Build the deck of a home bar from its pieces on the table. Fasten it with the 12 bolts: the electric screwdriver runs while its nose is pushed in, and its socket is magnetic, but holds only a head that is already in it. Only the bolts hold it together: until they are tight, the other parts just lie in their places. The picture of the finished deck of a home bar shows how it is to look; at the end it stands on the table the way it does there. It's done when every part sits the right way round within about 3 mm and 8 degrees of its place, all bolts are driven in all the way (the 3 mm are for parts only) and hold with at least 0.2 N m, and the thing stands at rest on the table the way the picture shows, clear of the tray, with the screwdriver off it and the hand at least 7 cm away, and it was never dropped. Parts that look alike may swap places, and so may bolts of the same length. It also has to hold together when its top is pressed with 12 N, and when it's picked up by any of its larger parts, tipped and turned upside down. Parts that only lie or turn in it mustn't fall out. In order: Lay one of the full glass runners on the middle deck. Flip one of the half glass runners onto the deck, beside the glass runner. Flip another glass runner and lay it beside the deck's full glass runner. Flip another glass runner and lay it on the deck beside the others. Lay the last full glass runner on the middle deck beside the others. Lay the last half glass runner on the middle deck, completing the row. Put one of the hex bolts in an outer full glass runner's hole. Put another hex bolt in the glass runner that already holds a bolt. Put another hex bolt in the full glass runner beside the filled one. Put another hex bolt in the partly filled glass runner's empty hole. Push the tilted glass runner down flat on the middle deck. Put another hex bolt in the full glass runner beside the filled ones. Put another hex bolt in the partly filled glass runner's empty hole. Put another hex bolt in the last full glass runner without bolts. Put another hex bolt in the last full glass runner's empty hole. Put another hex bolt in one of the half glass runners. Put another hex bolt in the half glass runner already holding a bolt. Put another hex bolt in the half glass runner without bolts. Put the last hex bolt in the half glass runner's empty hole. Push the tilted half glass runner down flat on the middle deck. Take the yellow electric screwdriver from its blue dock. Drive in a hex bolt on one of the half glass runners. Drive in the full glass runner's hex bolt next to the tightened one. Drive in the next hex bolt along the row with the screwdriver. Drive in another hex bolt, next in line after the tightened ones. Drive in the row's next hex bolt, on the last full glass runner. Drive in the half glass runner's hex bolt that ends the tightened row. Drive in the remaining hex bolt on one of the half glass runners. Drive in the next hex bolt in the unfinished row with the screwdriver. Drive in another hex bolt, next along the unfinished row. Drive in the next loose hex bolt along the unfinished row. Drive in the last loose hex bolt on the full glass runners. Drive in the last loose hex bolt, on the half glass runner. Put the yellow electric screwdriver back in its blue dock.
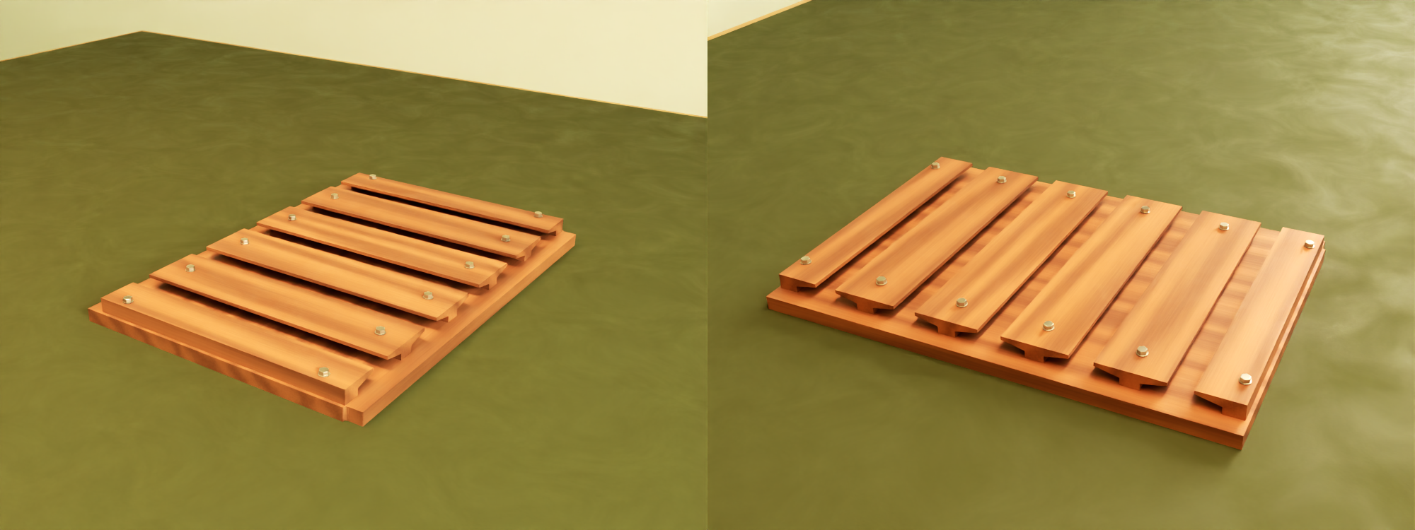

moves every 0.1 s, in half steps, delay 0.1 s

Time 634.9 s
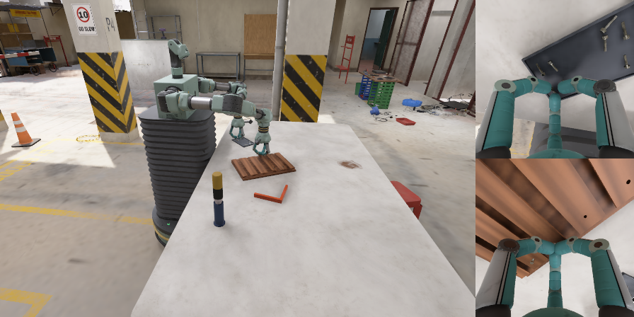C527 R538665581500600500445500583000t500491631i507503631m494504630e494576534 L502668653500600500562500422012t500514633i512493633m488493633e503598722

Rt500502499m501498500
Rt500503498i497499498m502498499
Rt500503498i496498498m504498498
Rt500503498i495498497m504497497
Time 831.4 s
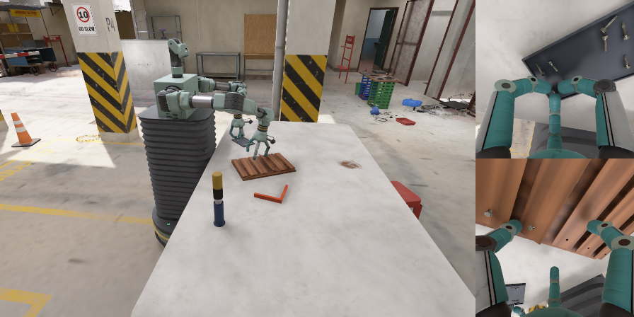C527 R529663580480598493407479470108t500437647i554531647m446531647e495575539 L502668653500600500562500422012t500514633i512493633m488493633e503598722

R496490498
R496490498
R498490498
R498490498
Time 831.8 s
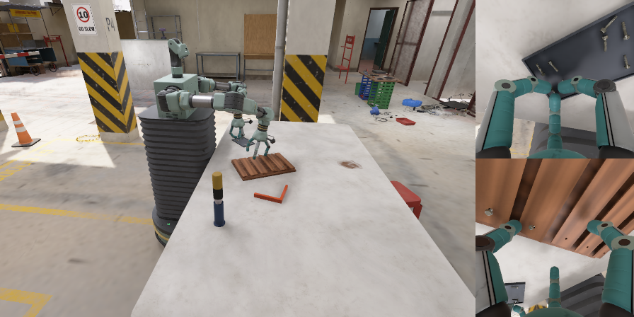C527 R528662580480598493407478470108t500437646i554531647m446531647e495574538 L502668653500600500562500422012t500514633i512493633m488493633e503598722

R498490498
R498488500
R498488500
R498488500
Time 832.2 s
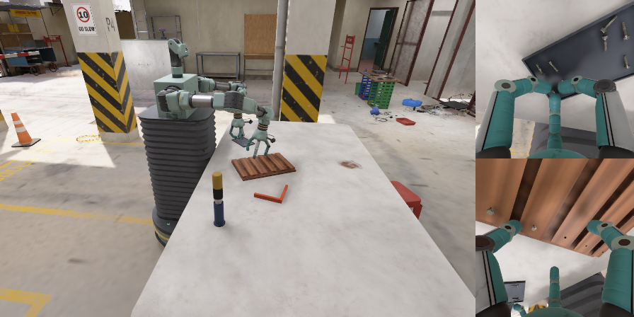C527 R528661580480598493407478470108t500437646i554531647m446531647e495574538 L502668653500600500562500422012t500514633i512493633m488493633e503598722

R498488498
R498486498
R498484498
R498478500
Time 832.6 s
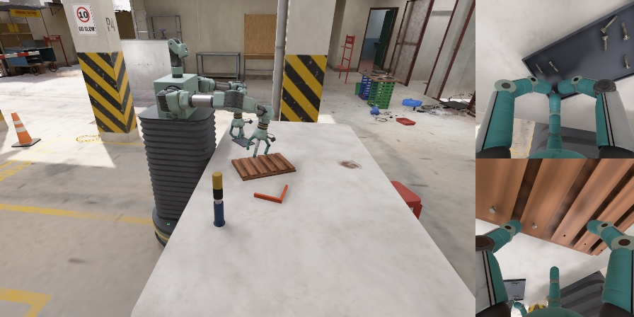C527 R529660580480598493407478470108t500437646i554531647m446531647e495572538 L502668653500600500562500422012t500514633i512493633m488493633e503598722

R498474498
R498472492
R501474480
R506480456
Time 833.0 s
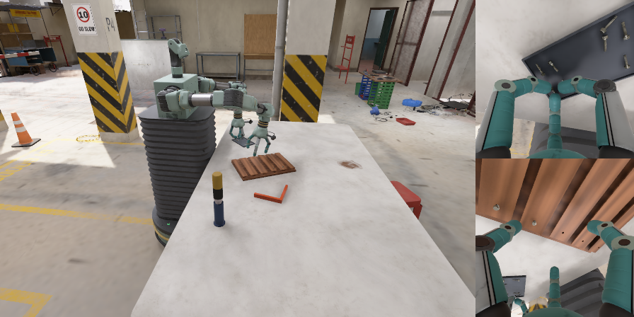C527 R529656580480598493407479470108t500437646i554531647m446531647e495570538 L502668653500600500562500422012t500514633i512493633m488493633e503598722

R511486434
R517490421
R519490413
R519490413
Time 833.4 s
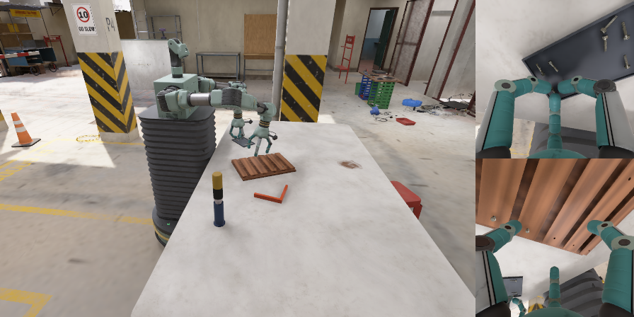C527 R530654572480598493407478470108t500437646i554531647m446531647e493569533 L502668653500600500562500422012t500514633i512493633m488493633e503598722

R515490413
R513490420
R511492434
R506494456
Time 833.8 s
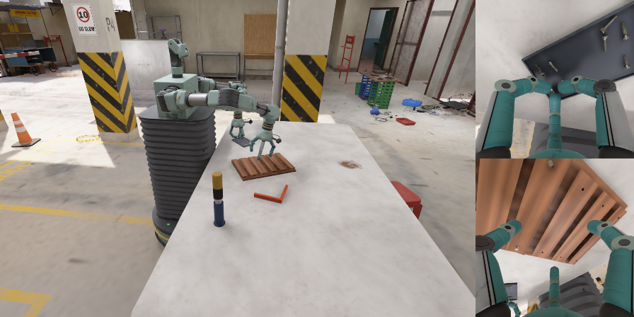C527 R533653559479598493407478470108t500437646i554531647m446531647e490568528 L502668653500600500562500422012t500514633i512493633m488493633e503598722

hold
hold
R498496498
hold
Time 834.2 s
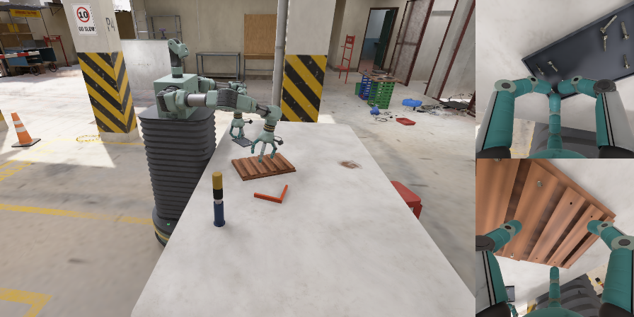C527 R534653553480598494407479470108t500437646i554531647m446531647e489568526 L502668653500600500562500422012t500514633i512493633m488493633e503598722

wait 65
R498498498
R502502492
R509504486
R513508476
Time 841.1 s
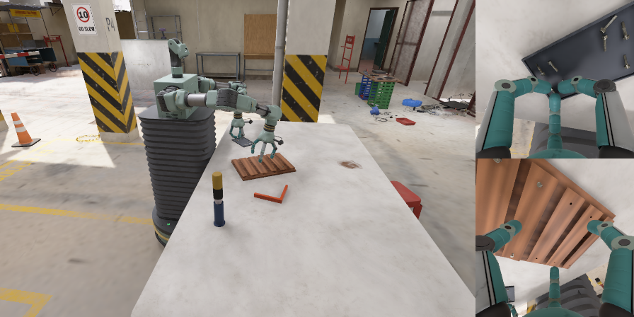C527 R534653553480598493407479470108t500437646i554531647m446531647e489568526 L502668653500600500562500422012t500514633i512493633m488493633e503598722

R517510473
R519512469500498500500
R519512469
R517512469
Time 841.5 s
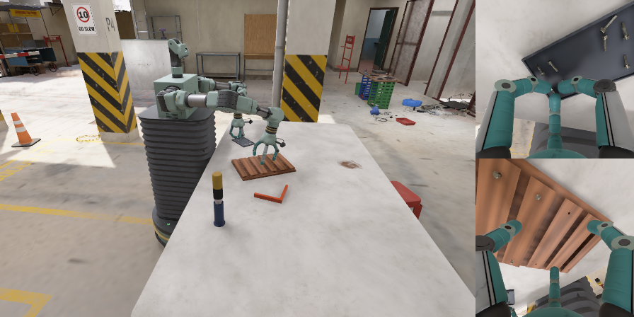C527 R537654549479598493407478470108t500437646i554531647m446531647e489570526 L502668653500600500562500422012t500514633i512493633m488493633e503598722

R513512472
R509514480
R502514490
R500516496500500500500
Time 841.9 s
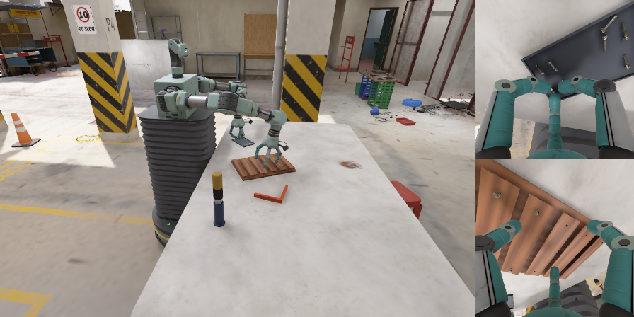C527 R540657545479598493407478469108t500437646i554531647m446531647e490573527 L502668653500600500562500422012t500514633i512493633m488493633e503598722

R496516500
R496514500
R496512500
hold
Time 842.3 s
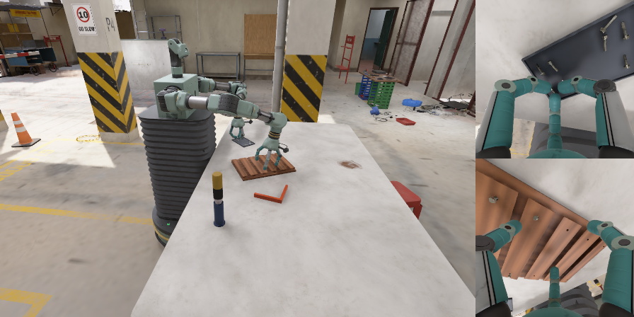C527 R540659545479598493407478470108t500437646i554531647m446531647e490574527 L502668653500600500562500422012t500514633i512493633m488493633e503598722

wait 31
R496498500
R496500500
R498502502
R498502502
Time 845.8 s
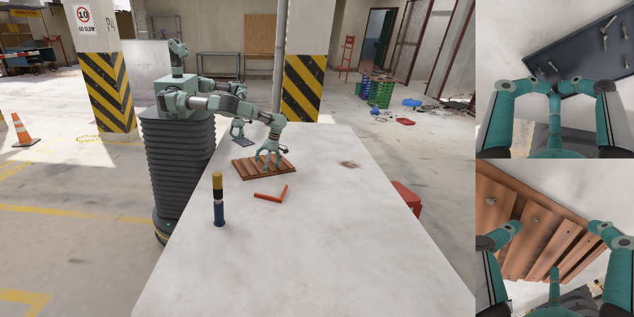C527 R540661544479598493407478470108t500437646i554531647m446531647e490575527 L502668653500600500562500422012t500514633i512493633m488493633e503598722

R498502502
R496502502
R496504500
hold
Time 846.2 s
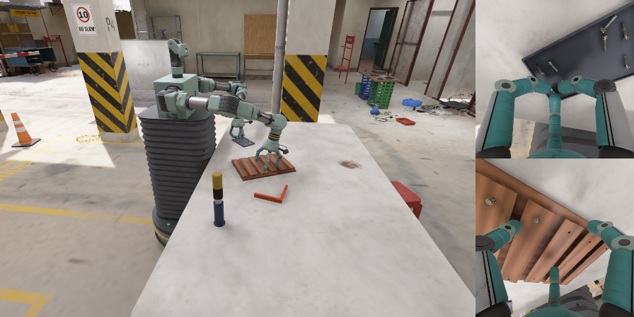C527 R540661545479598493407478470108t500437646i554531647m446531647e490576527 L502668653500600500562500422012t500514633i512493633m488493633e503598722

R498504500
hold
R498502500
R498502500
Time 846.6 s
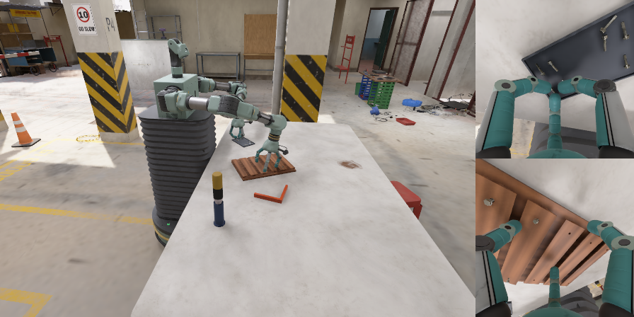C527 R540662545479598493407478470108t500437646i554531647m446531647e490576527 L502668653500600500562500422012t500514633i512493633m488493633e503598722

R498502500
R498502500
hold
hold
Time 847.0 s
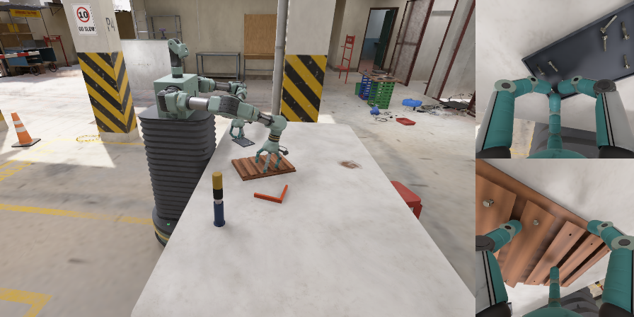C527 R540663545479598493407478470108t500437646i554531647m446531647e491577528 L502668653500600500562500422012t500514633i512493633m488493633e503598722

hold
hold
hold
hold
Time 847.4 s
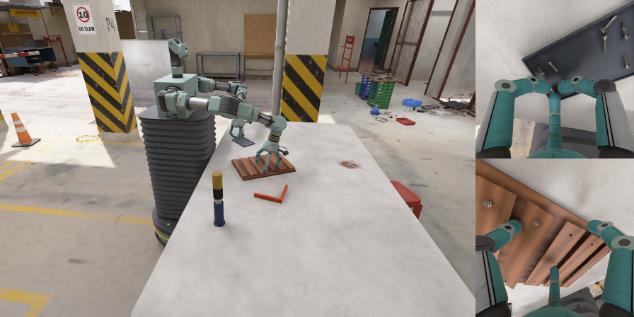C527 R540663545479598493407478470108t500437646i554531647m446531647e491577528 L502668653500600500562500422012t500514633i512493633m488493633e503598722

hold
hold
hold
hold
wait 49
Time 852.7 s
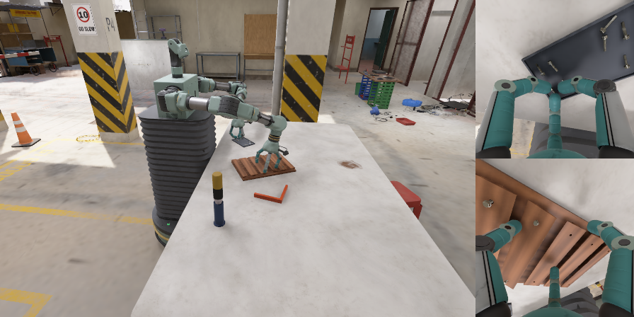C527 R540663545479598493407478470108t500437646i554531647m446531647e491577528 L502668653500600500562500422012t500514633i512493633m488493633e503598722

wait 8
R496496502
R496494502
hold
R498492500
hold
R498492500
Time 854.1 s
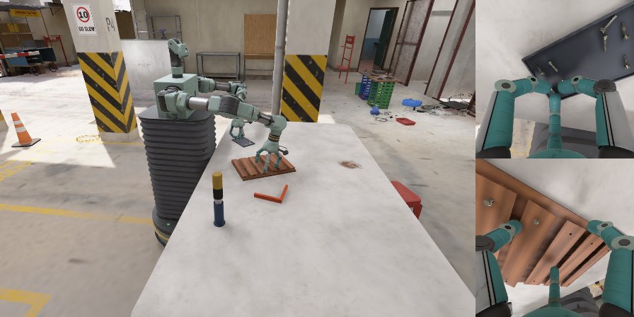C527 R540663545479598493407478470108t500437646i554531647m446531647e490577527 L502668653500600500562500422012t500514633i512493633m488493633e503598722

hold
R498492500
R498492500
R498490500
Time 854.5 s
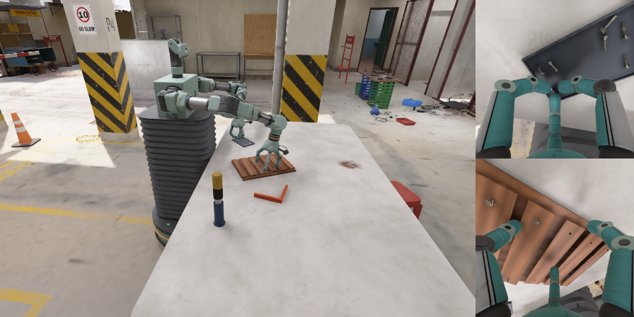C527 R540662545479598493407478470108t500437646i554531647m446531647e490576527 L502668653500600500562500422012t500514633i512493633m488493633e503598722

R498490500
R496490500
R496490500
R496490500
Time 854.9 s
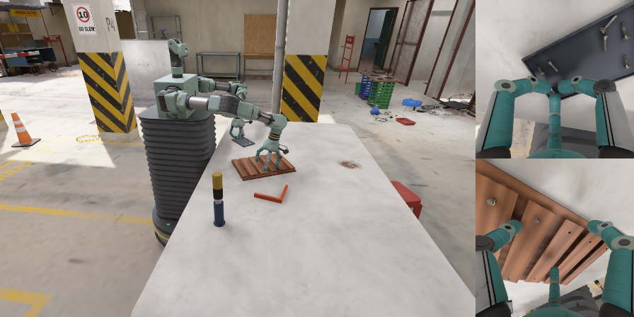C527 R540661545479598493407478469108t500437646i554531647m446531647e490575527 L502668653500600500562500422012t500514633i512493633m488493633e503598722

R496490500
R496488500
R496486502
R496482502
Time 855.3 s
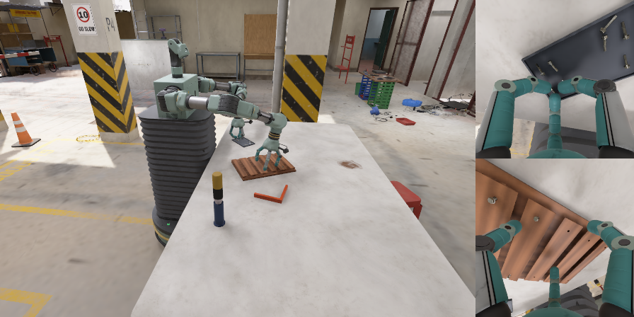C527 R540660545479598493407478470108t500437646i554531647m446531647e490574527 L502668653500600500562500422012t500514633i512493633m488493633e503598722

R496478502
R494474502
R492472504
R485470513
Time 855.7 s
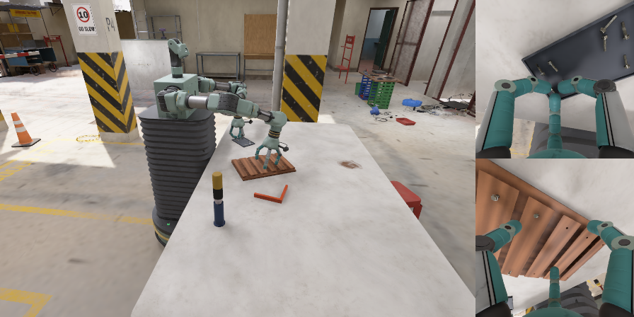C527 R540657545479598493407478469108t500437646i554531647m446531647e490573527 L502668653500600500562500422012t500514633i512493633m488493633e503598722

R479472525
R475474533
R473478535
R479482527
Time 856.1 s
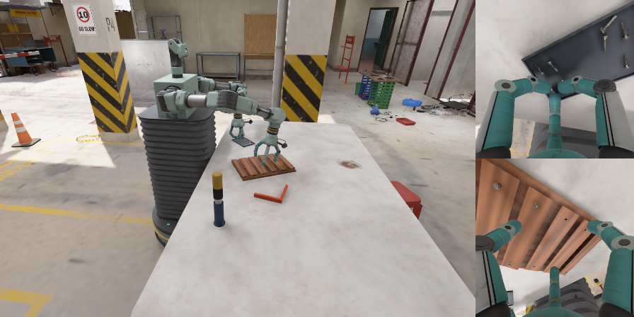C527 R537653548479598493407478470108t500437646i554531647m446531647e489569525 L502668653500600500562500422012t500514633i512493633m488493633e503598722

R485488517
hold
hold
hold
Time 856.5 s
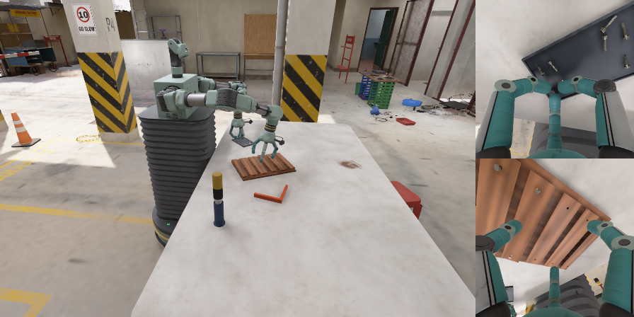C527 R535652551479598493407478470108t500437646i554531647m446531647e488568525 L502668653500600500562500422012t500514633i512493633m488493633e503598722

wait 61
R496500492
R495504482
R493510472
R491514466
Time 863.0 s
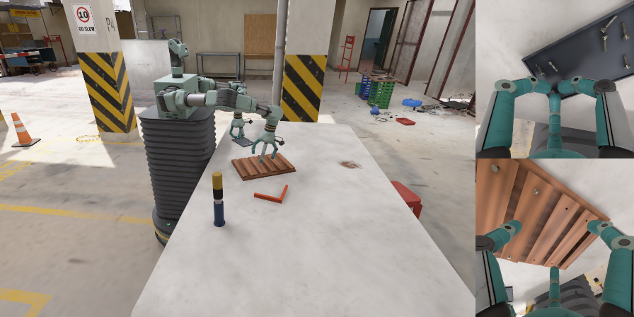C527 R535652550479598493407478470108t500437646i554531647m446531647e488568525 L502668653500600500562500422012t500514633i512493633m488493633e503598722

R489516462
R490516460
R491514466
R495514476
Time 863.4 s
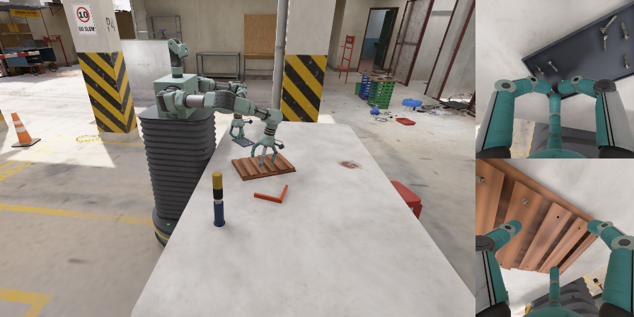C527 R534655544479598493407478470108t500437646i554531647m446531647e486569522 L502668653500600500562500422012t500514633i512493633m488493633e503598722

R496514488
R498514494
R498514498
R498512500
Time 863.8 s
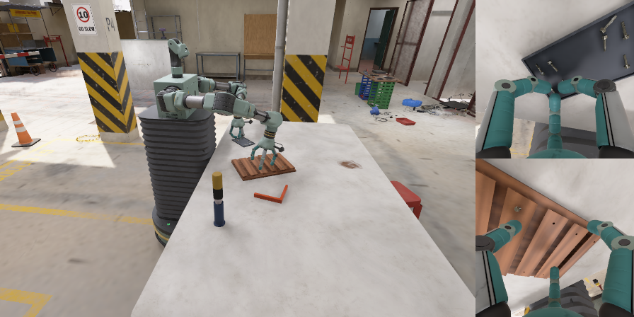C527 R534657542479598493407478469108t500437646i554531647m446531647e486571520 L502668653500600500562500422012t500514633i512493633m488493633e503598722

R498512502
R498510502
hold
hold
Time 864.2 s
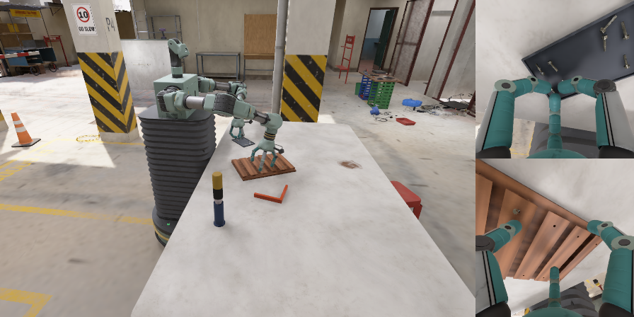C527 R534659542479598493407478470108t500437646i554531647m446531647e486572521 L502668653500600500562500422012t500514633i512493633m488493633e503598722

R498498500
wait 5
R498498500
R498500500502502500500
R498502500
R496502500
R496502500500500500500
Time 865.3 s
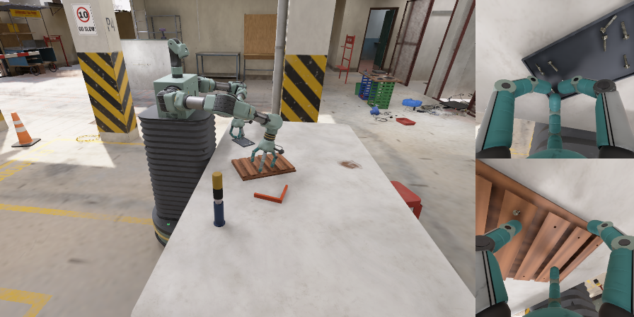C527 R534660542479598494407478470108t500437646i554531647m446531647e486573521 L502668653500600500562500422012t500514633i512493633m488493633e503598722

R494502500
R494502500
R492502500
hold
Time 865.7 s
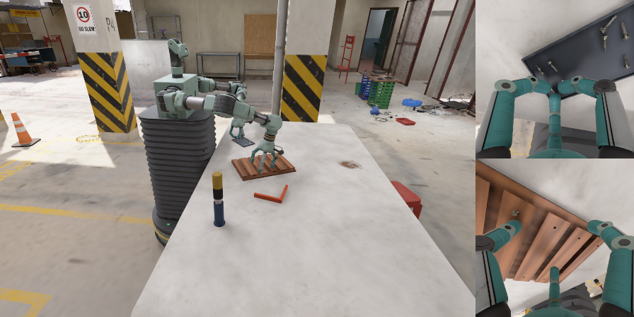C527 R534661542479598494407478470108t500437646i554531647m446531647e486573520 L502668653500600500562500422012t500514633i512493633m488493633e503598722

R492502500t500500501
hold
R492504498t500501501
R492504498
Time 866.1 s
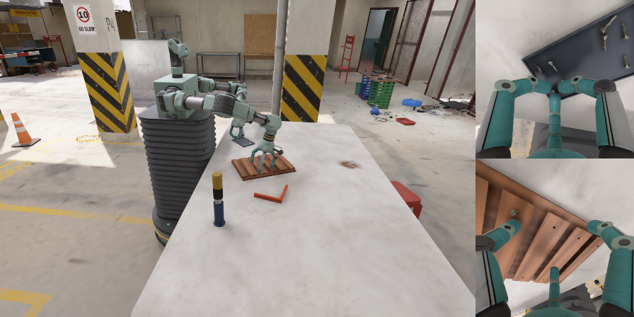C527 R533661542480598494407479470109t500436647i554531647m446531647e486573520 L502668653500600500562500422012t500514633i512493633m488493633e503598722

R492504498t500501500
R490502498
hold
R490502498t500502500
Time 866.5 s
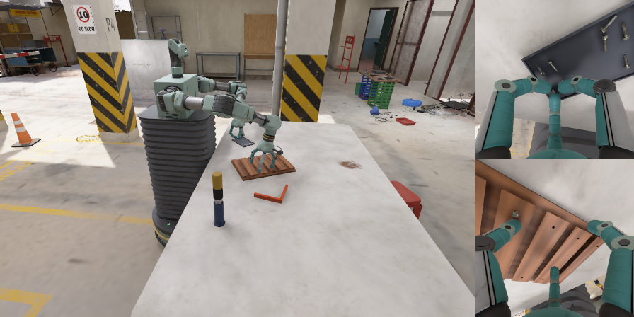C527 R533661541480598494407479470109t500436647i554531647m446531647e485573519 L502668653500600500562500422012t500514633i512493633m488493633e503598722

Rt500503500
hold
Rt500504501
hold
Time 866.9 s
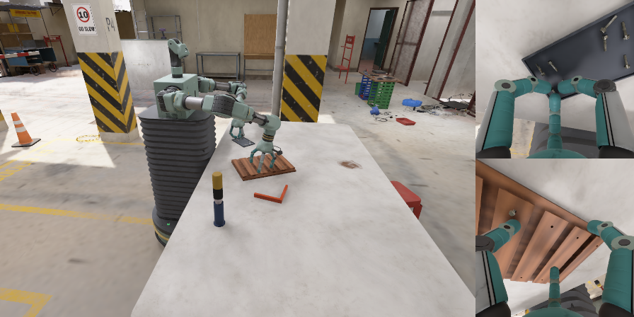C527 R532661541480598494407479470109t500436646i554531647m446531647e485573518 L502668653500600500562500422012t500514633i512493633m488493633e503598722

hold
hold
hold
hold
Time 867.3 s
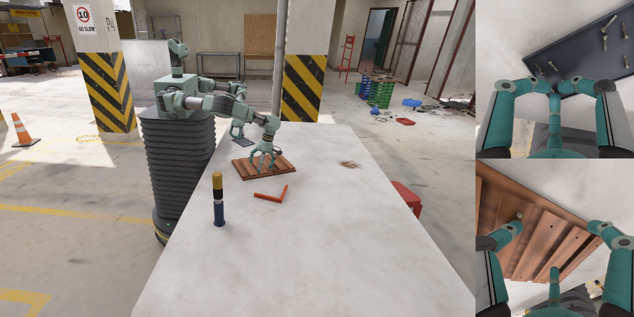C527 R532661541480598494407479470107t500440647i554531647m446531647e485573518 L502668653500600500562500422012t500514633i512493633m488493633e503598722

Rt500498500
hold
Rt500497499
Rt500496499
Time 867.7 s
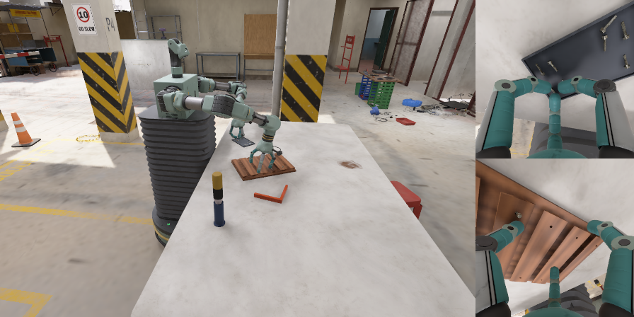C527 R532661541480598494407479470106t500441647i554531647m446531647e485573518 L502668653500600500562500422012t500514633i512493633m488493633e503598722

hold
Rt500496500
Rt500495500
hold
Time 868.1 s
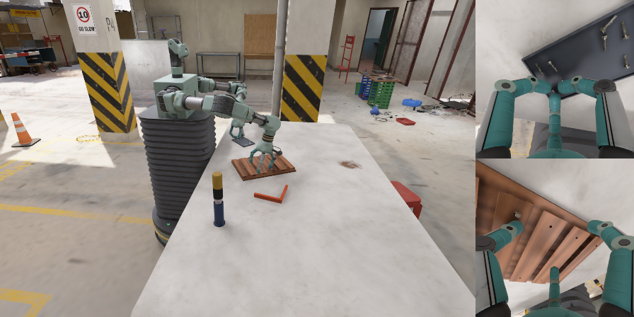C527 R532661541479598494407479470107t500439646i554531647m446531647e485573519 L502668653500600500562500422012t500514633i512493633m488493633e503598722

hold
hold
Rt500495500
hold
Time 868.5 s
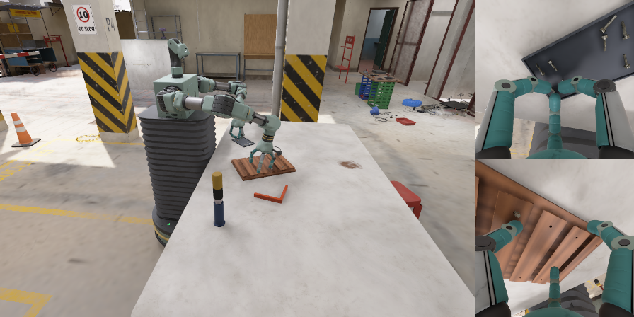C527 R532661541479598494407479470107t500439647i554531647m446531647e485573519 L501668653500600500562500422012t500514633i512493633m488493633e503598722

hold
Rt500494499
hold
hold
